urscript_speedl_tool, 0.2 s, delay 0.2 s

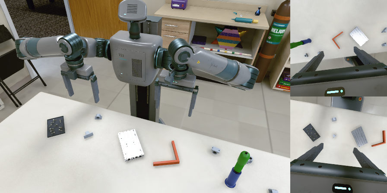R -282 579 720, 1 100 1, 94 0 -34, 128. L 121 554 610, 1 100 0, -94 0 35, 128. Base. Camera 889, 0 63 78, 100 -1 0

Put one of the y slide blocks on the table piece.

speedl(in_tool([0.005, 0.020, -0.004, 0.01, 0.00, 0.00]), a=5) # right
rq_move(0) # right
speedl(in_tool([-0.005, -0.020, 0.004, -0.01, 0.00, 0.00]), a=5) # left
rq_move(0) # left
set_base([-0.079, 0.130, 0.00])
